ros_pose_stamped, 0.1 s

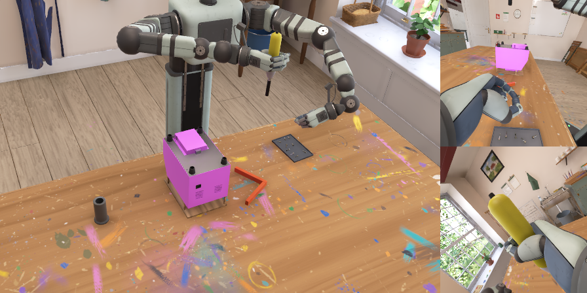R 564 41 484, 9 100 1, 100 -9 1, 0, tips 13 37 102, 18 40 104, 6 39 103, -10 37 100. L 502 178 161, -70 -40 -59, -49 87 -3, 0, tips 15 -35 90, 16 -45 91, 6 -37 53, -9 -36 47. Base. Camera 1697 -772 1218, -69 37 -63, 42 90 7
right_pose: {position: {x: 0.5644, y: 0.0415, z: 0.4837}, orientation: {x: -0.517, y: -0.477, z: -0.526, w: 0.478}}
right_gripper: {position: 0.0000}
right_thumb: {thumb_x: 0.0129, thumb_y: 0.0369, thumb_z: 0.1016}
right_index: {index_x: 0.0177, index_y: 0.0400, index_z: 0.1040}
right_middle: {middle_x: 0.0059, middle_y: 0.0387, middle_z: 0.1031}
right_ring: {ring_x: -0.0100, ring_y: 0.0368, ring_z: 0.0996}
left_pose: {position: {x: 0.5018, y: 0.1782, z: 0.1606}, orientation: {x: 0.218, y: -0.864, z: 0.124, w: 0.436}}
left_gripper: {position: 0.0000}
left_thumb: {thumb_x: 0.0149, thumb_y: -0.0347, thumb_z: 0.0896}
left_index: {index_x: 0.0158, index_y: -0.0450, index_z: 0.0911}
left_middle: {middle_x: 0.0056, middle_y: -0.0374, middle_z: 0.0530}
left_ring: {ring_x: -0.0087, ring_y: -0.0364, ring_z: 0.0468}
base: {forward: 0.0000, left: 0.0000, turn_left: 0.000}

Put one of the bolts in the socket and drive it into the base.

right_pose: {position: {x: 0.5641, y: 0.0415, z: 0.4843}, orientation: {x: -0.518, y: -0.478, z: -0.525, w: 0.477}}
right_thumb: {thumb_x: 0.0190, thumb_y: 0.0580, thumb_z: 0.0914}
right_index: {index_x: 0.0148, index_y: 0.0138, index_z: 0.0855}
right_middle: {middle_x: 0.0043, middle_y: 0.0334, middle_z: 0.0996}
right_ring: {ring_x: -0.0099, ring_y: 0.0365, ring_z: 0.0994}
left_pose: {position: {x: 0.5041, y: 0.1735, z: 0.1633}, orientation: {x: 0.239, y: -0.850, z: 0.146, w: 0.446}}
left_thumb: {thumb_x: 0.0153, thumb_y: -0.0395, thumb_z: 0.0874}
left_index: {index_x: 0.0162, index_y: -0.0399, index_z: 0.0881}
left_middle: {middle_x: 0.0055, middle_y: -0.0374, middle_z: 0.0529}
base: {forward: -0.0001, left: 0.0000, turn_left: 0.000}
